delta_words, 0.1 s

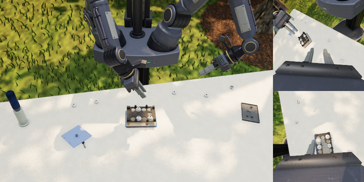R 32 774 791, 52 86 -2, -4 0 -100, 22. L 307 732 882, -73 68 4, 52 52 68, 33. Base. Camera 920, 0 69 72, 100 0 0

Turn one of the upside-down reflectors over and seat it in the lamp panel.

R right 6 down 29 away 2 tipnear 3 ccw 8 tipleft 12 close 4 L right 46 down 24 away 21 tipright 9 B500500500
